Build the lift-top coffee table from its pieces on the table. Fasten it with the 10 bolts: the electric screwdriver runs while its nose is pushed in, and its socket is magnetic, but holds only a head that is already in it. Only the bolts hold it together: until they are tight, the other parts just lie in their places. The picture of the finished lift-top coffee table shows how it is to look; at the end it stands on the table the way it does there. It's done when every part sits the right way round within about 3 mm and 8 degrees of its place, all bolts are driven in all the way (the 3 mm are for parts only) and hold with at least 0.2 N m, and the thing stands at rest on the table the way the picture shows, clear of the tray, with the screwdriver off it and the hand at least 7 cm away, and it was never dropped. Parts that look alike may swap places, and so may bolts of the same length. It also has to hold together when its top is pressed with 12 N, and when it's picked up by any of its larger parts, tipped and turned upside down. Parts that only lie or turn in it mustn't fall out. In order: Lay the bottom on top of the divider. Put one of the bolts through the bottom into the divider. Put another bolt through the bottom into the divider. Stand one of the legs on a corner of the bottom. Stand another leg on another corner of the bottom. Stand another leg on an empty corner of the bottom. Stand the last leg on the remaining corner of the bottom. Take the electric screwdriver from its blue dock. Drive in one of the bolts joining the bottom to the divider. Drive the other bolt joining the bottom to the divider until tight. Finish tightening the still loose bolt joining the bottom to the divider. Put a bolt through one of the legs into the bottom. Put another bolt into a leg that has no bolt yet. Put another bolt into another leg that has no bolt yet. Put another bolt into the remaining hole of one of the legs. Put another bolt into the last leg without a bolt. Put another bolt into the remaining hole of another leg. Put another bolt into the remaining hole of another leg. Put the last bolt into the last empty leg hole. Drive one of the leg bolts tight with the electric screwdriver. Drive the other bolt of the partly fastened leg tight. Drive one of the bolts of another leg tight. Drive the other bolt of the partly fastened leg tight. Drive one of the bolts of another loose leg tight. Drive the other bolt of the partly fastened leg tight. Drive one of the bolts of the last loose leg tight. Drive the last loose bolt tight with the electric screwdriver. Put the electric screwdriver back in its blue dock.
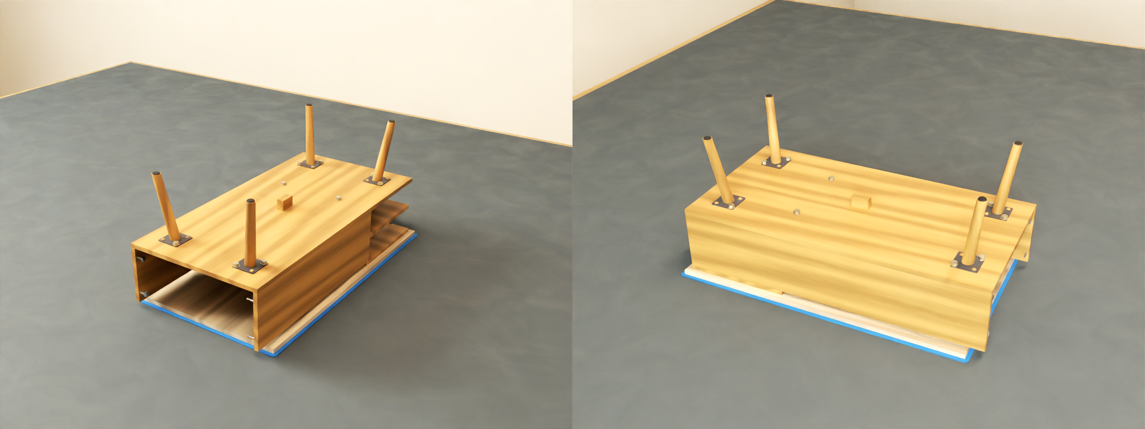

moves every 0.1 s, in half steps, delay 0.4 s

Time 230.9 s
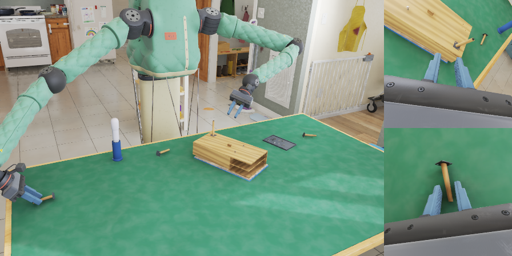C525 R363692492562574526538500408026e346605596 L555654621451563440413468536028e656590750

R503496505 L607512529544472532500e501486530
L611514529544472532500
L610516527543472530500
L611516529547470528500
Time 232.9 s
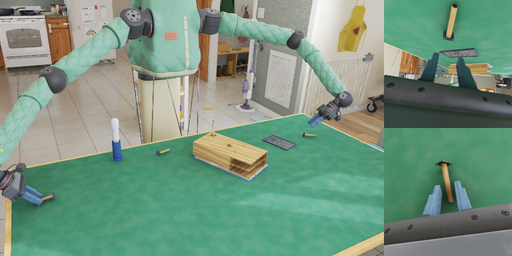C525 R363692492562574526538500408026e346606595 L665677648424564489509494401034e658580756

R500496504500500500474 L499500503
hold
R502496504
hold
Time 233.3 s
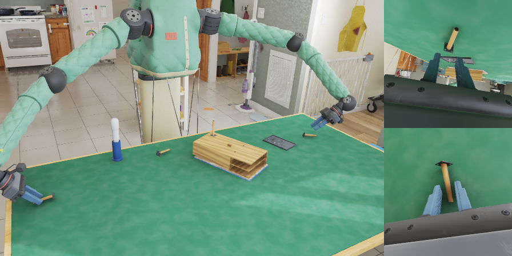C525 R363692492562574526538500408026e346605596 L669681649424564491512500401030e658582752

hold
hold
hold
hold
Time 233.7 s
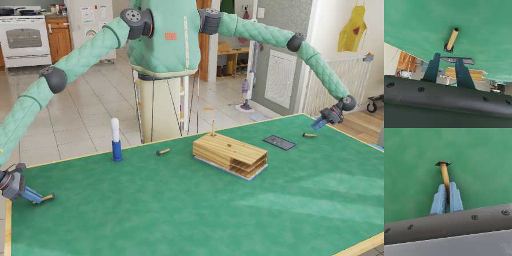C525 R363692492562574526539500408008e346606595 L669681649424564491512500401030e658583751

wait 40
R500490504
R502484504
R503474505501502502500
R509466509
R515458513506504504500
R522456518512508506500
R534458526518512509500
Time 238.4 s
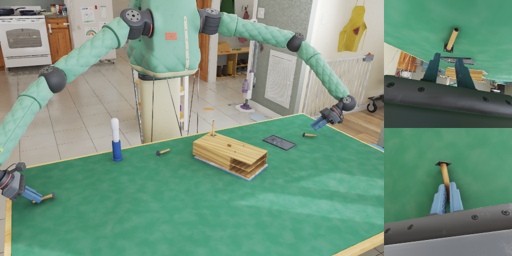C525 R363691492562574526538500408008e344604596 L669681649424564491512500401030e658583752

R545460534522514514500
R557464539527516516500
R566464546531520518500
R576464552533522522500
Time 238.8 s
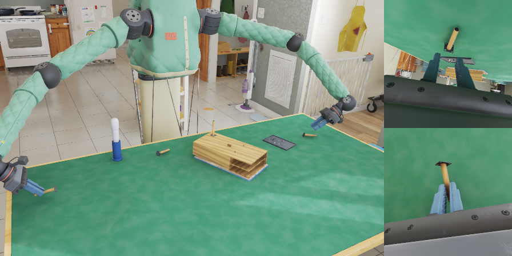C525 R366684494560575527535506407008e338601599 L669681649424565491512500401030e658583752

R584462555534522524500
R593464560535522523500
R596466561534522526500
R594468561533522526500
